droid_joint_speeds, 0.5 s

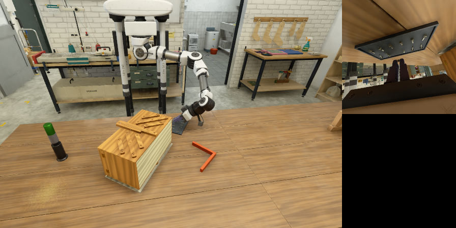R joints -70 87 110 79 -133 -93 -58, 640 170 802, -41 -62 -67, 83 -55 0, 6. Torso joints 631. Base. Camera 1471 -5 1380, -83 14 -54, 16 99 2

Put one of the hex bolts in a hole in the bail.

[0.05, 0.50, -0.24, 0.37, 0.03, 0.19, -0.42, 1.00, -0.008, 0.000, 0.000, 0.000]
